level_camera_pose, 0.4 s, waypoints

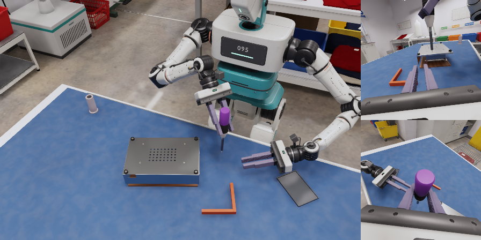R 127 842 801, 28 70 -65, -92 0 -40, 36. L 212 1004 769, -99 15 -8, -8 0 100, 20. Base. Camera 1111, -3 70 72, 100 5 0
R532710450528570435408500460036 L553751442401515492492500600020 B500500500

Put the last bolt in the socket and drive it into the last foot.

R516712467533570437411500454000 L553751442401515492491500600020
